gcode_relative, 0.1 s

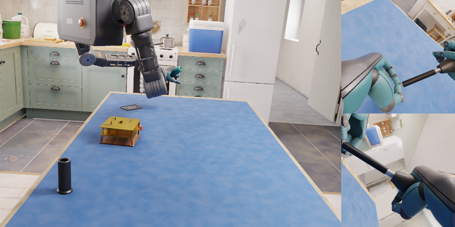R 571 -18 185, 76 -29 -58, 64 47 61, 0, tips 14 33 123, 19 39 121, 6 42 77, -10 38 74. L 518 116 130, -54 -72 -43, -82 33 47, 0, tips 18 -38 106, 20 -52 108, 6 -45 63, -10 -43 56. Base. Camera -886 -1397 567, 69 67 -28, 71 -70 6

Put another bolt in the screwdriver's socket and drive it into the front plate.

T2 G91 G1 X0.4 Y-0.4 Z-0.6
